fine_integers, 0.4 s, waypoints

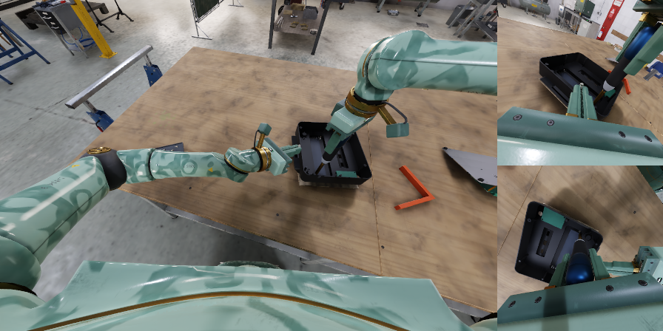R 458 -217 181, -1 0 -100, -62 79 0, 35. L 486 -129 119, 48 -83 -28, -83 -54 15, 2. Base. Head 3 58. Camera 162 3 531, 53 2 -85, 5 -100 0
45816,-21744,18132,10235,-29590,8,3464,48580,-12904,11945,18803,-8959,12945,182,0,0,0,461,10107

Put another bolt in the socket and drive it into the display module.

45870,-21722,17655,10234,-29569,11,2527,49299,-15473,9545,18080,-10400,14098,0,-2,57,9,358,10060
